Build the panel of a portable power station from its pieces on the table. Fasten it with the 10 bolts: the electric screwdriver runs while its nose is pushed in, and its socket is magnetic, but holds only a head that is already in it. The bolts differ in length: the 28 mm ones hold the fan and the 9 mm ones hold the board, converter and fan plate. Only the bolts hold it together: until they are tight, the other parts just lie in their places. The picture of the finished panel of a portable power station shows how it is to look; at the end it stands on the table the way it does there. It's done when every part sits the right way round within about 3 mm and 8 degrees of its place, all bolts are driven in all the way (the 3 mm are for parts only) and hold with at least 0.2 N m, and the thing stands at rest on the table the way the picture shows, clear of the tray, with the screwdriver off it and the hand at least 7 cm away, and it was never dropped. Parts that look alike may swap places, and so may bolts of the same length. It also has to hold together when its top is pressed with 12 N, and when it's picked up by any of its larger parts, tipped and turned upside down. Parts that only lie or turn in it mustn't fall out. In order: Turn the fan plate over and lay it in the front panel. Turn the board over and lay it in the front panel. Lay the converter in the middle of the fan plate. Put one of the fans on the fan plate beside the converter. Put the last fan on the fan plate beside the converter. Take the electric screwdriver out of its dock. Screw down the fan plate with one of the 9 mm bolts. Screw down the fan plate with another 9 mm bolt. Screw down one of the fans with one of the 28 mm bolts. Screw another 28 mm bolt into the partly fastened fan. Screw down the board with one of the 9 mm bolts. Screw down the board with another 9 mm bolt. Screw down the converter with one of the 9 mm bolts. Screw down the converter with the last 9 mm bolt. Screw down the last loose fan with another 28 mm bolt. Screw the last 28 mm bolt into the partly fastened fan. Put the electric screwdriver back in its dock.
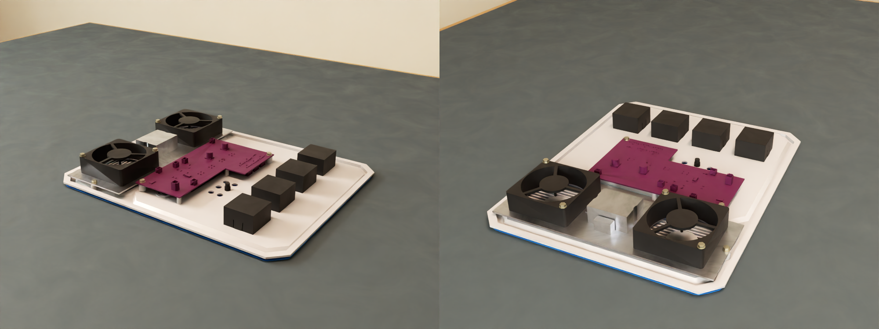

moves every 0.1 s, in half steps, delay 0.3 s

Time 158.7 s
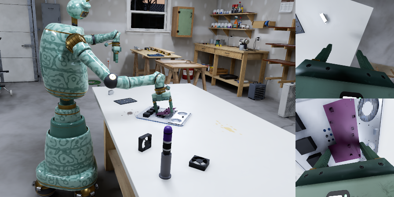C516 R531632619523597489589474462090e450579602 L433577775499600500467500595077e376536817

R497504495
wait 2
R498504497
R499504498
hold
R497504499
hold
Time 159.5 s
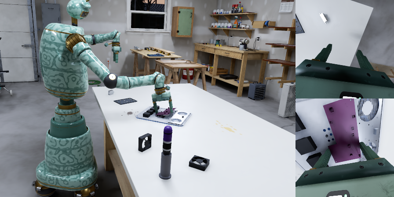C516 R531632619523597489589474462090e450579602 L432578775499600500467500595077e375536817

R496502501
R493504500500498500500
hold
R493504500
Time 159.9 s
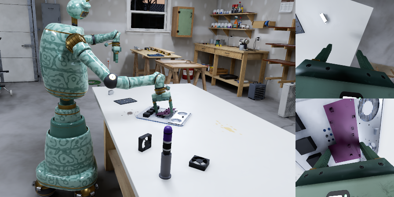C516 R531632619523597489589474462090e450579602 L432577775499600500467500595077e376536817

R494504502499498503500
hold
R493504500
R493504500500502500500
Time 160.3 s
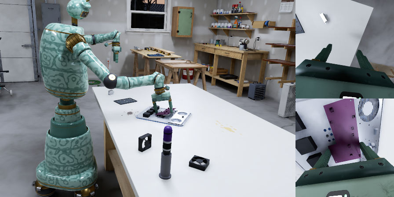C516 R531632619524596489589474462090e449579601 L433577775499600500467500595077e376536817

R494504499501504502500
R494504499501504502500
hold
hold
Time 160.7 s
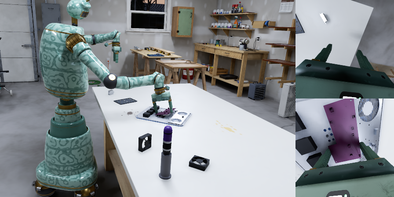C516 R531632619524596489589473462090e449579601 L433577775499600500467500595077e376536817

R494504502501498502500
hold
R494504502499498503500
hold
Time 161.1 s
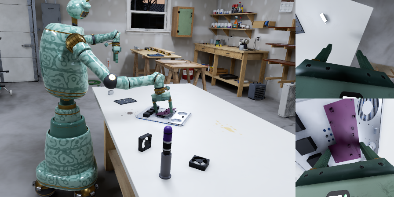C516 R531632619524596489588474461090e449579601 L433577775499600500467500595077e376536817

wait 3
R494506499
R494508499
R494510499502500503500
R494512499502500506500
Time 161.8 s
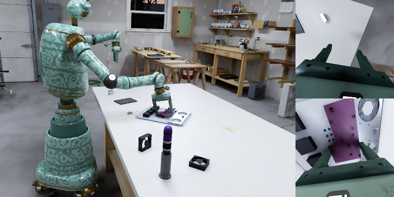C516 R531632619524596489589474462090e449579602 L433577775499600500467500595077e376536817

R494510499503500508500
R494510499503500508500
R494512499500500507500
R494512499500500507500
